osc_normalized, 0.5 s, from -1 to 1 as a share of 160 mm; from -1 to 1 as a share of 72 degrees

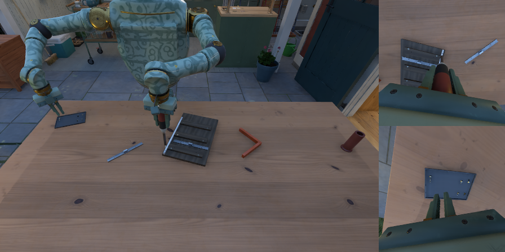R 376 -473 66, 4 13 -99, -64 77 7, 11. L 583 97 189, 0 0 -100, -27 -96 0, 32. Base. Camera 1119 200 690, -72 0 -69, -1 100 1

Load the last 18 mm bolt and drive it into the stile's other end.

[-0.033, -0.196, -0.039, -0.076, 0.043, -0.254, 0.81, 0.000, 0.000, 0.000, 0.000, 0.000, 0.000, 0.61, 0.000, 0.000, 0.000]
